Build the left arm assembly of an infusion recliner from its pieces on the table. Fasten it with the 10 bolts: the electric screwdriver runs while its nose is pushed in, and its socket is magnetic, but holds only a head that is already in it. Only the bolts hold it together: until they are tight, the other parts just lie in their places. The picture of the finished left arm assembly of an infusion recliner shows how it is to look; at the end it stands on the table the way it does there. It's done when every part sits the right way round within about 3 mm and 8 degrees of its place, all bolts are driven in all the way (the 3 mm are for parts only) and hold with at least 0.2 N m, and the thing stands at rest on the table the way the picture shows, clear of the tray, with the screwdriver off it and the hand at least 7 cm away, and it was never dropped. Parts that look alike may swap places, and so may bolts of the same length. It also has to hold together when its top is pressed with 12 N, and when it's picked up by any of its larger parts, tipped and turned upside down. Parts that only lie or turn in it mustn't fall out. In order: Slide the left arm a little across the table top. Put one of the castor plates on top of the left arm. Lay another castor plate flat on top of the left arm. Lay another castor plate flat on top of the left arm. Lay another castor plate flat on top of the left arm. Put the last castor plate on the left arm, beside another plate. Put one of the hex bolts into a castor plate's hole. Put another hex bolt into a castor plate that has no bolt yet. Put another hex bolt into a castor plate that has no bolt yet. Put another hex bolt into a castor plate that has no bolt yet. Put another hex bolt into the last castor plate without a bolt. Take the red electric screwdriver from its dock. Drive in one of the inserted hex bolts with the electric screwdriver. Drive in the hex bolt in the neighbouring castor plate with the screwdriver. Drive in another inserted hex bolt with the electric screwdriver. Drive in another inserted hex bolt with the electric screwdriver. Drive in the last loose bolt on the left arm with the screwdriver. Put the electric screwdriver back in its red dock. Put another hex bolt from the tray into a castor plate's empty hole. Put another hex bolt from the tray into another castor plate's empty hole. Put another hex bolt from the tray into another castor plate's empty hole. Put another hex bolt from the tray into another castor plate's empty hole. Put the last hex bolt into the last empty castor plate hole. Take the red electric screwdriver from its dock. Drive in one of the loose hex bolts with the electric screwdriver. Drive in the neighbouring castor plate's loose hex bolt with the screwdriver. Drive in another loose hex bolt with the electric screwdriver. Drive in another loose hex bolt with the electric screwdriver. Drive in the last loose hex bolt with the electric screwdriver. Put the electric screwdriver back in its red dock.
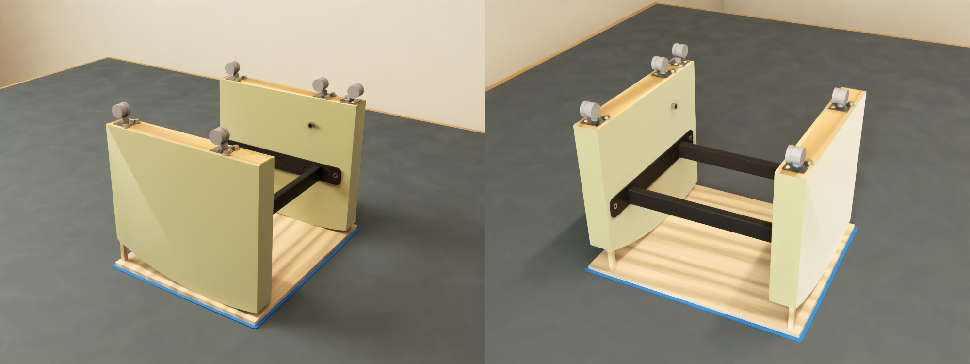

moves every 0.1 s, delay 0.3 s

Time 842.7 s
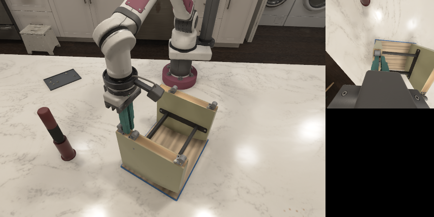C546 R478607331500600500552500586006

hold
hold
hold
hold
R500502501500500501515
R500502501500500501509
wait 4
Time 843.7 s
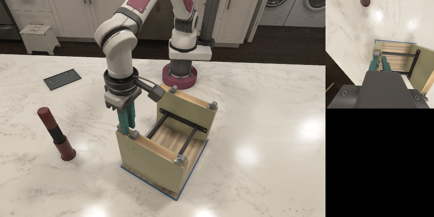C546 R478608331499600499552501586021

hold
hold
hold
hold
hold
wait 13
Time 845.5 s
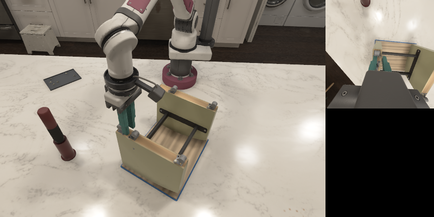C546 R478608331499600500552501586015

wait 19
R501497499
R504492498
R503485501500497500500
R500479507500491500500
R493482517500484500500
R483494527501476500500
R475503534501472501500
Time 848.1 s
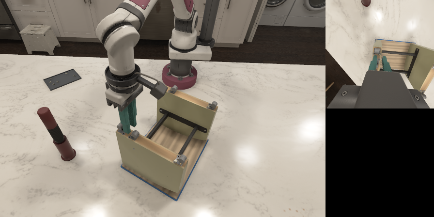C546 R479604331499600500550501586015

R470508536501470501500
R469509537501470501500
R469510538502471501500
R471511538502471501500
R473513538502471501500
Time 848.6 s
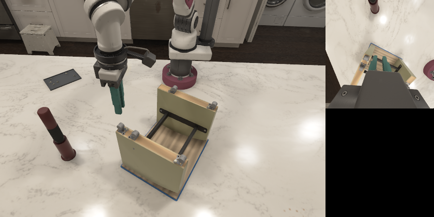C546 R469602345499600499509501600015

R474513538502471501496
R472512537502472501500
R470511537502472501500
R471511538502472501500
R472513538502472501500
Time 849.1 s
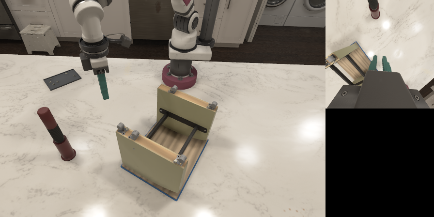C546 R455608366498600499457500590015

R473515536502472501500
R472515535502472502500
R469513536502472502500
R469513537502472501500
R473514538502472501500
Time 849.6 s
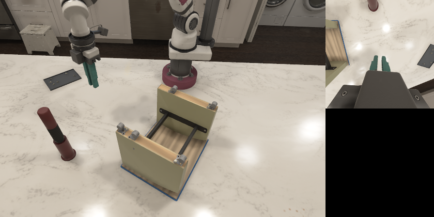C546 R440614385498600500418499557011

R474514538503472501500
R474515537503472501500
R472515537502472501500
R470515537502472501500
R469516537502473501500
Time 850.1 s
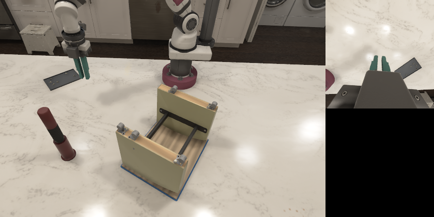C546 R426622405497600500400497508011

R468517537503473501500
R469517538503472502500
R471517539502472502500
R473518538502472501500
R474518537503473501500
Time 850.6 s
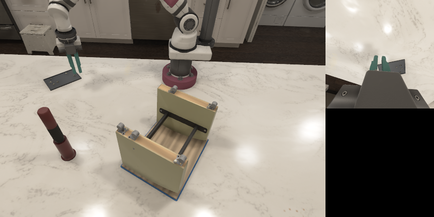C546 R410630425497600502409498458011

R476519533503475501500
R479521527502480501500
R485520518502486501500
R492518509501493501500
R497512503
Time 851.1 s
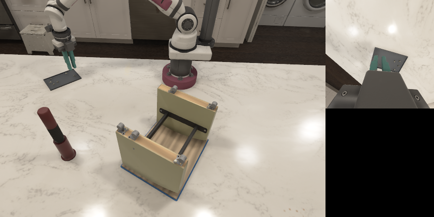C546 R397639444496600503441500420011

R499505501
hold
hold
hold
hold
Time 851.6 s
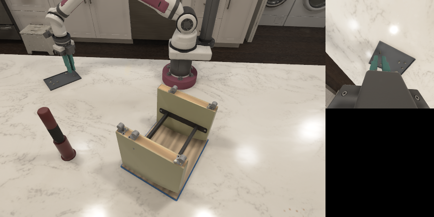C546 R393647449495600503451500413011

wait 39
R500501500
R500503500
R500505500
R500509500500501500500
R500511499
R500509499500501500500
R500506499
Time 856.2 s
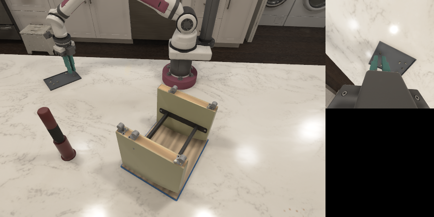C546 R393648449495600503451500413011

R500504500
R500502500
R500501500
R501501500
R501502500
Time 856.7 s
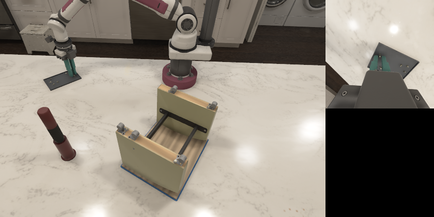C546 R393652449495600503450500413011

hold
R500501499
R500500499500500500489
hold
hold
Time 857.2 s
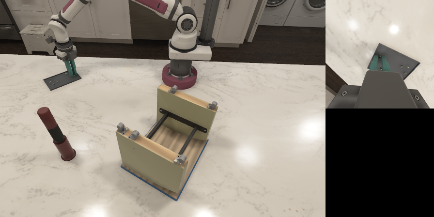C546 R393653449495600503450500413011

hold
hold
hold
hold
hold
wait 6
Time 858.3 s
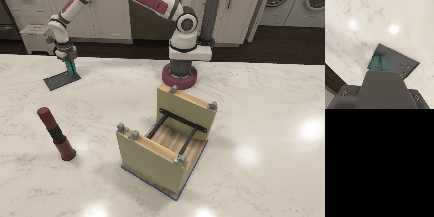C546 R393653448495600503450500413006

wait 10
R500496500500501500500
R502490499
R507484492497506498500
R513480483494512496500
R520479474491518494500
R525478467489523492500
R527479464489526490500
R529481465489527488500
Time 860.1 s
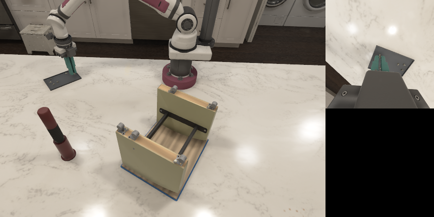C546 R396647445497600500442498418006

R531483465489527486500
R532483463490527485500
R532483462491526484500
R532483462492526483500
R532482462493525481500
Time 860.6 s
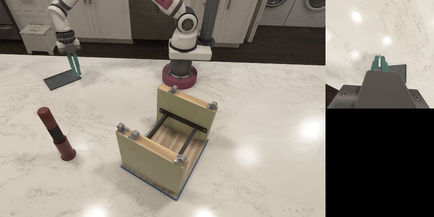C546 R410636427509598480411498454006

R532481462494525480500
R532482462495525479500
R532482463496524479500
R532482463496524478500
R532482462497524477500
